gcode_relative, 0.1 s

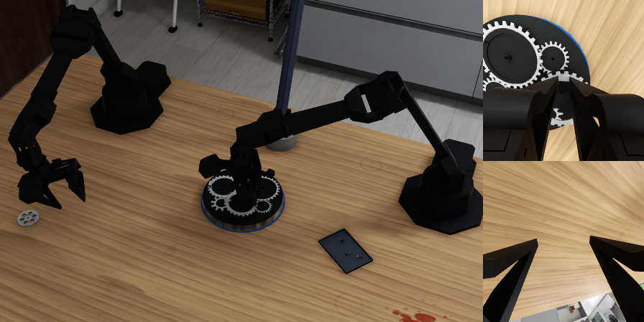R 503 -342 86, -8 37 -92, -38 85 38, 66. L 301 46 61, -3 7 -100, 93 36 -1, 11. Camera 1323 502 1231, -66 -31 -68, -41 91 -1

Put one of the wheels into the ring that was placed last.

T1 G91 G1 X6.5 Y-21.6 Z-3.8 A-3.9 B-0.2 C-2.4 S65.9
T2 G91 G1 X0.1 Y0.6 Z-1.9 A0.0 B0.0 C0.0 S6.8
